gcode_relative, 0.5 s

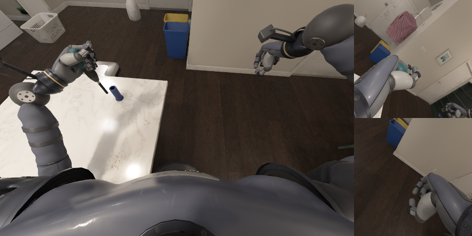R 482 -316 274, 0 0 -100, 98 -18 0, 4, tips 18 33 107, 18 61 108, 6 44 74, -10 41 66, -21 39 60. L 478 237 360, 20 -98 3, -97 -21 -9, 0, tips 36 -65 103, 20 -37 69, 5 -36 69, -9 -31 65, -22 -30 63. Base. Camera 117 -1 596, 46 -1 -89, -2 -100 0

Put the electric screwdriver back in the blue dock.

T1 G91 G1 X-6.6 Y-9.5 Z-0.1 A0.0 B-0.3 C-0.7 S3.7
T2 G91 G1 X4.9 Y-9.1 Z0.0 A0.1 B0.1 C-0.8 S0.0
M100 (base) 50.0 0.7 1.3
